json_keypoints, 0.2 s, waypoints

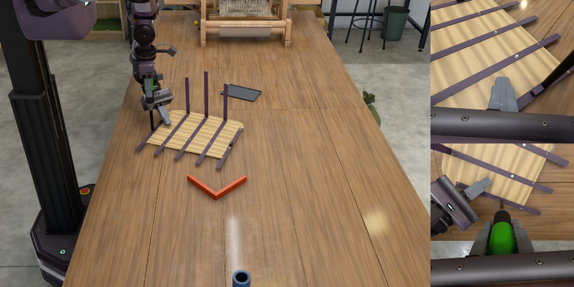R 313 -78 935, -1 0 -100, 9 -100 0, 30. L 362 -34 785, 43 -66 -61, -84 -55 0, 0. Base. Camera 535 -1432 1655, 0 82 -57, 100 0 0
{"right": {"points": [313.8, -78.2, 1055.2, 310.8, -53.3, 935.2, 315.5, -103.0, 935.2]}, "left": {"points": [310.6, 44.8, 858.2, 354.1, -40.0, 784.6, 370.8, -29.0, 784.5]}, "base": [0.0, 0.0, 0.000]}

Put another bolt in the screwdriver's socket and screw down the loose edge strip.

{"right": {"points": [313.1, -78.7, 1050.8, 311.5, -69.1, 930.7, 313.4, -89.0, 930.8]}, "left": {"points": [310.9, 44.5, 857.6, 354.3, -40.2, 783.8, 371.0, -29.2, 783.7]}, "base": [0.1, 0.0, 0.000]}
